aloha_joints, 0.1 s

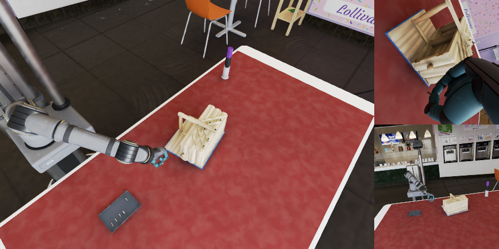R joints 5 52 39 68 4 44 -87, 577 262 152, 29 0 -96, -8 100 -2, 0, tips 15 34 90, 16 45 91, 5 36 58. Torso joints 514. Base. Camera 922 12 946, -41 46 -79, 74 67 1
[0.080, 0.899, 0.672, 1.193, 0.078, 0.768, -1.520, 0.00, 0.015, 0.034, 0.090, 0.016, 0.045, 0.091, 0.005, 0.036, 0.058, 0.514, 0.000, 0.000, 0.000]

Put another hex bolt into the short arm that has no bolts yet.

[0.025, 0.910, 0.670, 1.152, 0.059, 0.727, -1.513, 0.01, 0.015, 0.034, 0.090, 0.016, 0.043, 0.090, 0.005, 0.037, 0.057, 0.514, 0.000, 0.000, 0.000]
